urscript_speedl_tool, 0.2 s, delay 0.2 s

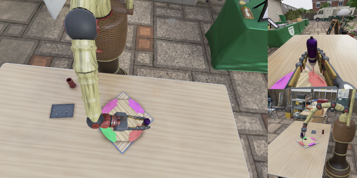R 124 783 176, 93 36 4, 4 0 -100, 34. Base. Camera 959, 7 89 45, 100 -8 0

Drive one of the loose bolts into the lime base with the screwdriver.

speedl(in_tool([0.000, 0.000, 0.000, 0.00, 0.00, 0.00]), a=5)
rq_move(215)
set_base([0.000, 0.000, 0.00])
